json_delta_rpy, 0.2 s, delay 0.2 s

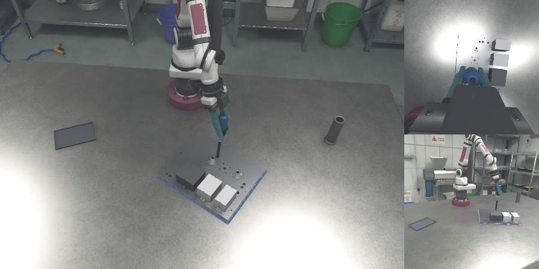R 328 160 177, 19 26 -94, 87 -50 4, 30. Camera 1034 167 965, -65 -7 -76, -10 99 0

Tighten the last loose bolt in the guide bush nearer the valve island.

{"arm": {"position": {"x": 2.3, "y": -2.8, "z": -1.2}, "rotation": {"roll": 0.3, "pitch": 0.0, "yaw": 0.0}, "grip": 0.01}}
